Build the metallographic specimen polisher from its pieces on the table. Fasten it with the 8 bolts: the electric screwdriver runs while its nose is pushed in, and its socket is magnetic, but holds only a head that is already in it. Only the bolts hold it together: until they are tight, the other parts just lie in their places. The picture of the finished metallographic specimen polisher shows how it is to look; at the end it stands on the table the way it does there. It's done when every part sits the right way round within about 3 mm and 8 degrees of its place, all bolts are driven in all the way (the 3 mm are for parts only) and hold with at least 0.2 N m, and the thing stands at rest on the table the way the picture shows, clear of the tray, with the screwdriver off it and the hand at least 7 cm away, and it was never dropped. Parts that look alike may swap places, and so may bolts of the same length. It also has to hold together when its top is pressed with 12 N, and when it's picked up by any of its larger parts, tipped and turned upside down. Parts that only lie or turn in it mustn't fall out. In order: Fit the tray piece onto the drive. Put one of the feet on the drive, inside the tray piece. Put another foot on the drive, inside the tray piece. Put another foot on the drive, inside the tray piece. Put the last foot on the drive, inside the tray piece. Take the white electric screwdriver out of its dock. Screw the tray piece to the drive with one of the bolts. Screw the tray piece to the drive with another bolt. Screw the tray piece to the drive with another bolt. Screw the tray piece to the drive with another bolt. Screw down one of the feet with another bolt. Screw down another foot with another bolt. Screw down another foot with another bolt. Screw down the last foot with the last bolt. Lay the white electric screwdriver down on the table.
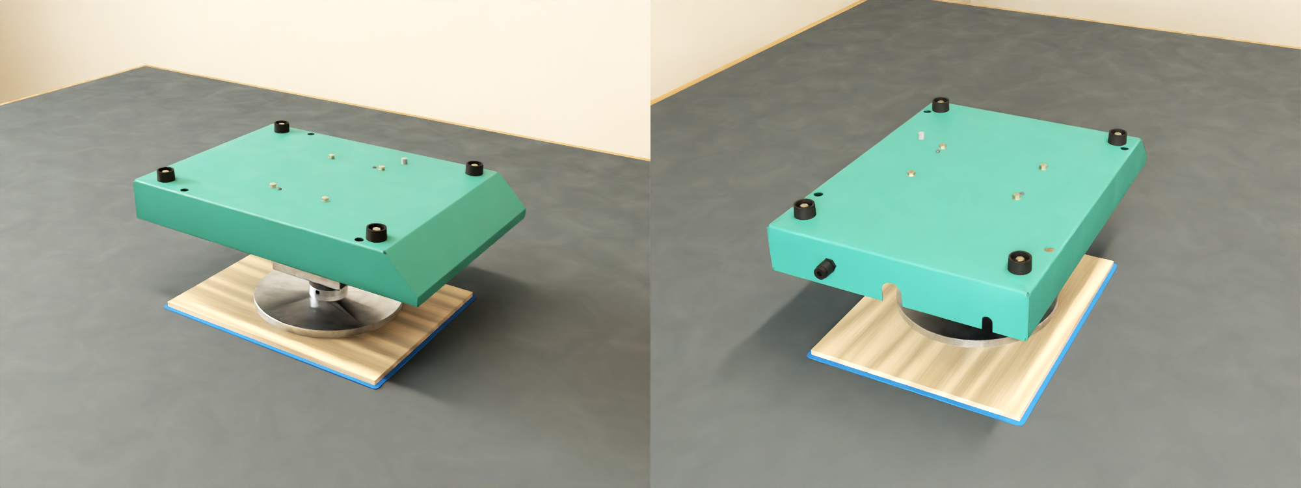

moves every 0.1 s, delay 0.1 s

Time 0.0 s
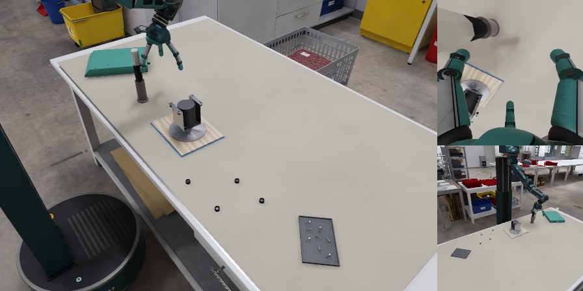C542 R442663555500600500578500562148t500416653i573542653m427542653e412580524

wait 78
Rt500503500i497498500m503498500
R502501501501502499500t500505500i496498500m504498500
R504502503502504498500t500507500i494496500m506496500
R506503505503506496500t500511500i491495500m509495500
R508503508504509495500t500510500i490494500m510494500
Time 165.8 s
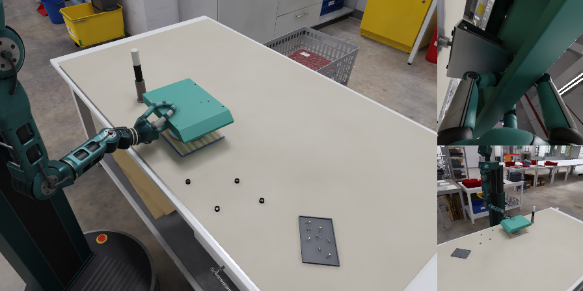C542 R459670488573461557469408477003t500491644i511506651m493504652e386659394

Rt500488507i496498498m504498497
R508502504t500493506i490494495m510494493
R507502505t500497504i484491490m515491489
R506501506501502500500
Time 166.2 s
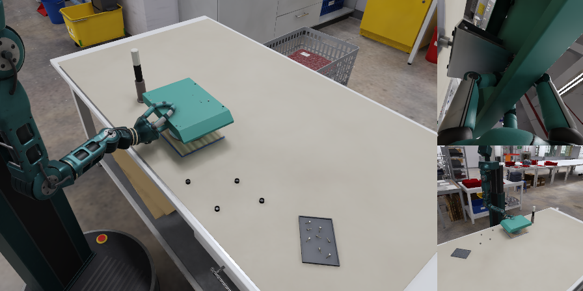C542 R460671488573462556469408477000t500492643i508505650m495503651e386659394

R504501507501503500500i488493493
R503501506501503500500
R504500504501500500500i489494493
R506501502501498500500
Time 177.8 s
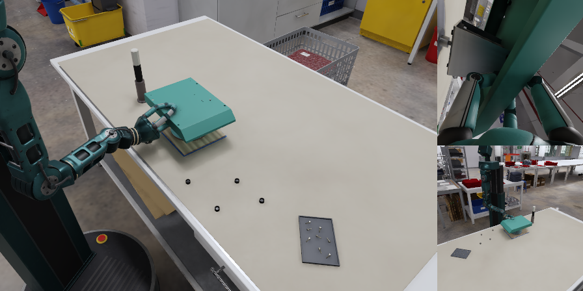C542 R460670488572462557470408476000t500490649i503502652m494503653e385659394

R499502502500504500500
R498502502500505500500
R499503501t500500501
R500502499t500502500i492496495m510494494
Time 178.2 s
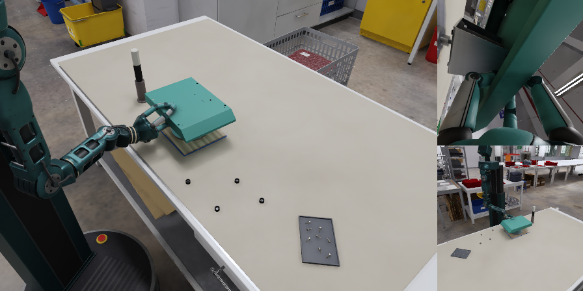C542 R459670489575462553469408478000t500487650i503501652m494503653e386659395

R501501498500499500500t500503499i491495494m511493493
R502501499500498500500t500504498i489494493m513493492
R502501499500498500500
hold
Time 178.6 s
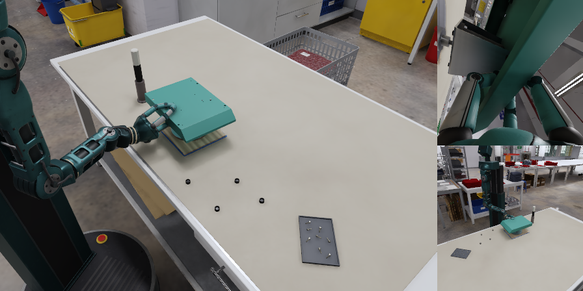C542 R459670489574462555469408477000t500488650i502501652m494503653e386659394

Rt500502499i493496495m509495494
Rt500497501i502501498m500500497
Rt500494502i512507500m491505499
Rt500493502i513508501m490506500
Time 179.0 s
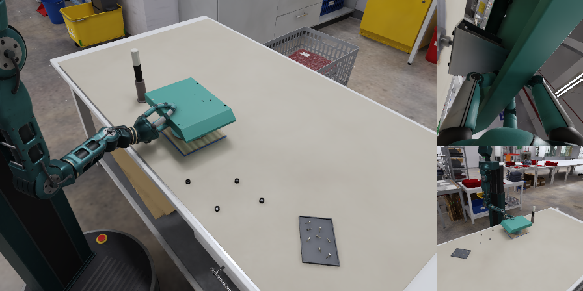C542 R460670488574462555470408477000t500487650i504502651m493504652e386659394

Rt500495502i511506502m490506501
Rm495503501
hold
hold
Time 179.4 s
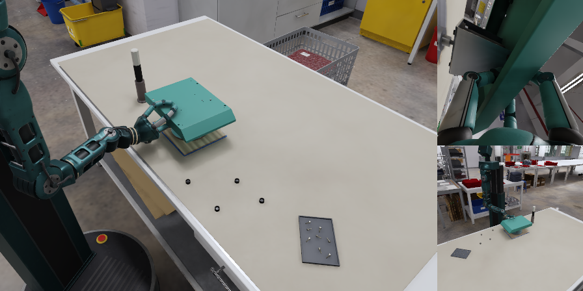C542 R460671488574462555469408477022t500481653i516509653m483510652e386659394

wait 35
Rt500504500i497498500m503498500
Rt500506500i495497500m504498500
Rt500506500m504497500
Rt500506500i495497500m504497500
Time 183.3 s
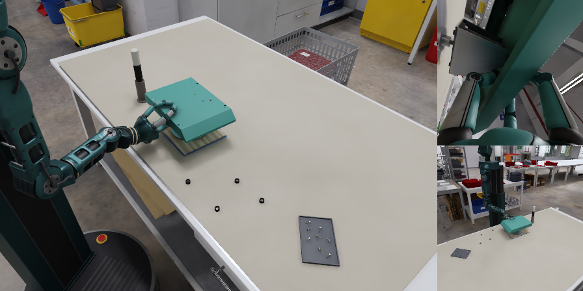C542 R460671488574462555470408477014t500485653i513508653m486508653e386659394

Rt500500499i495497500m504497500
Ri495497500m505497500
Ri499500500m505497500
Rm505497500
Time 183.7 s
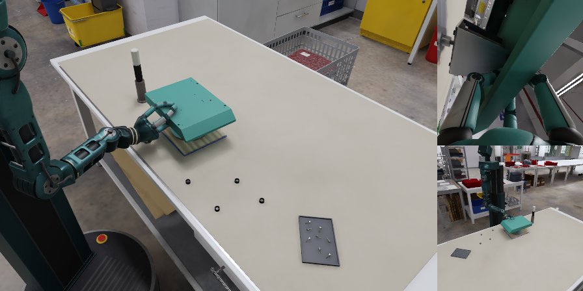C542 R460671488574462555470408477007t500485652i508505653m491505653e386659394

Rt500501500i497499499m502499499
Rt500506497i491495495m507496495
R501501501500499500500
R502501501500497500500t500505498
R502500500500497500500
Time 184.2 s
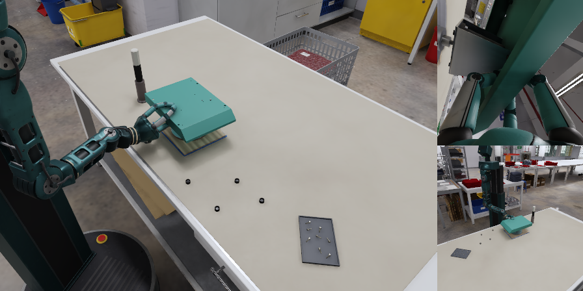C542 R460671489574462556470408477002t500487651i506504652m494504652e386659394

R501500501500500500500
R499500502500503500500
R498500501500504499500
R498500500501503499500
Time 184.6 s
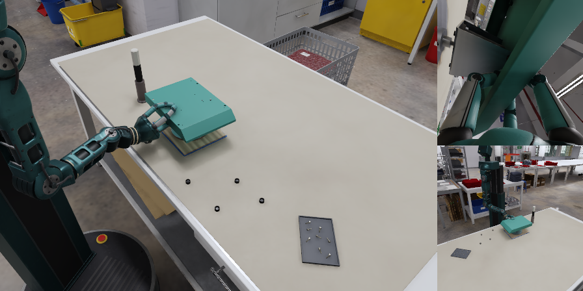C542 R460671489574463556470407477001t500488651i506504652m493504652e386659394

R499500498501500499500
R500500498500498500500
R502500498500497500500
R502500499500496500500
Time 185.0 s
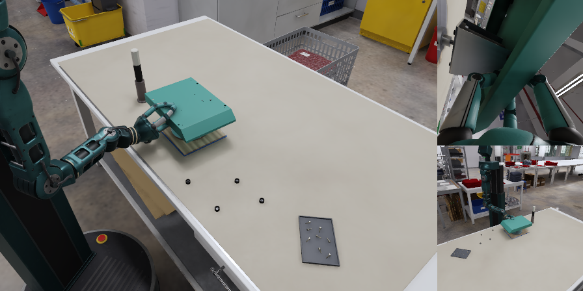C542 R460671488574462555470407477002t500487652i506504652m494504652e386659394

R501500500500499500500
R500500500500502499500
hold
hold
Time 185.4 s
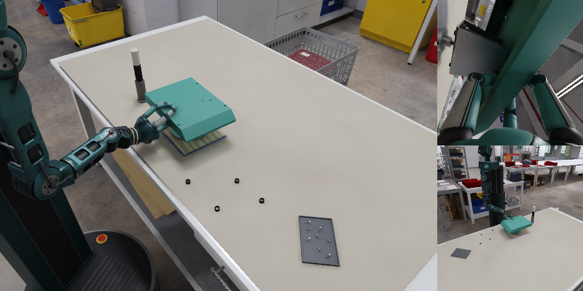C542 R460671488574463556470407477001t500488652i506504652m494504652e386659394

R500500500501500500500t500501499i498499498m501499498
Rt500496500i505503500m495503500
Rt500494501i510505501m491505501
Rt500494501i510506501m491505501
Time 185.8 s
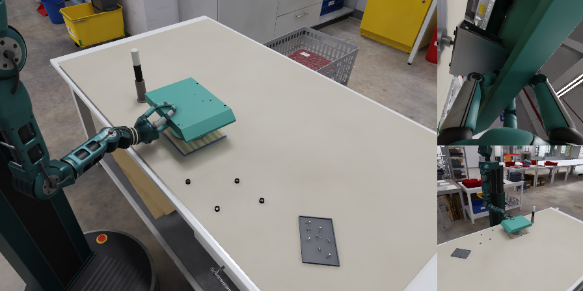C542 R460671488574462556470407477004t500487651i507504651m492504651e386659394

Rt500497501i507504501m493504501
Ri503501500m497502500
hold
hold
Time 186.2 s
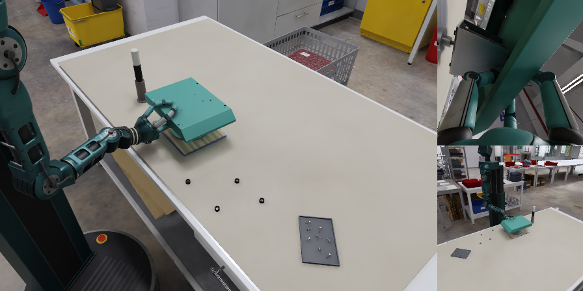C542 R460671488574462556470408477022t500481653i516510652m483510652e386659394

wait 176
Rt500499500i501501501m499501501
R499500500
R499500500499500500500t500496500i503502500m497502500
R499500500499501501500t500492500i506504500m494504500
Rt500498500i502501500m498501500
R499500500499500501500t500495500i505503500m495503500
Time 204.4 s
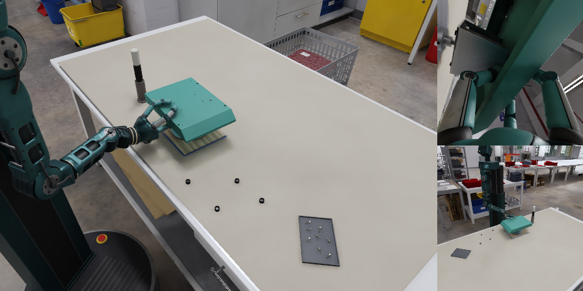C542 R460671488574463556471407478032t500475653i521512653m479512653e386659394

R498501500499500501500t500498500i503501500m498501500
R498501499499501501500t500492500i507504500m493504500
R498501498499501501500t500498500i502501500m498501500
R497502498499501501500t500494500i505503500m494503500
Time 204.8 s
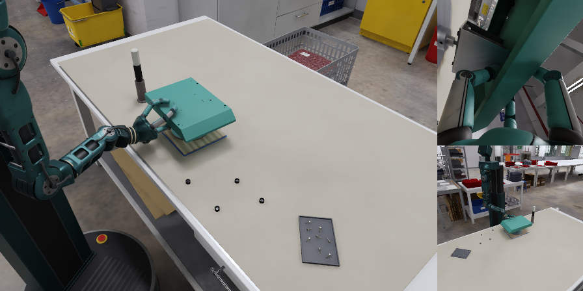C542 R459671488575465556472406479043t500470653i525515653m475515653e386659393

R497502498499500501500t500498500i502501500m498501500
R497501498499500501500t500493500i507504500m494504500
R497501497t500498500i502501500m498501500
R496501498t500494500i506503500m494503500
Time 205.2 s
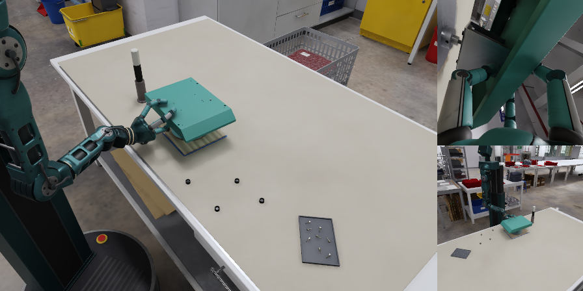C542 R457672487576467556473406481053t500465653i530517653m470517653e385659392

R496501497t500490500i509505500m491505500
R495501496t500485500i513508500m487508500
R493500495t500483500i515509500m485509500
R489499492t500487500i512507500m488507500
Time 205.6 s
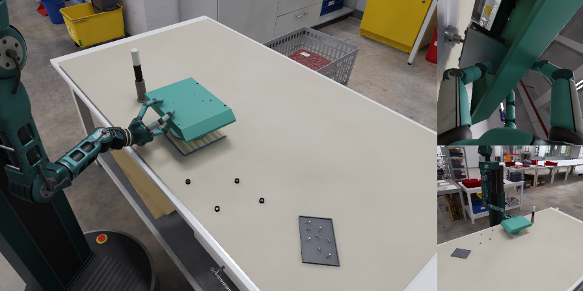C542 R455672486576467556473406481078t500452653i541523653m459523653e385659390

R485499489
R480499487
R479499486
R481498486
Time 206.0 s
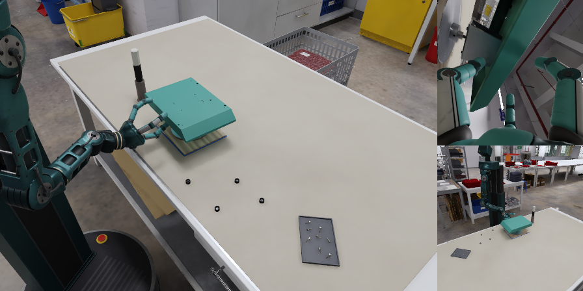C542 R448672481576467556473406481099t500442653i550529653m450529653e384658384

R485498488
R492499493
hold
R500500500
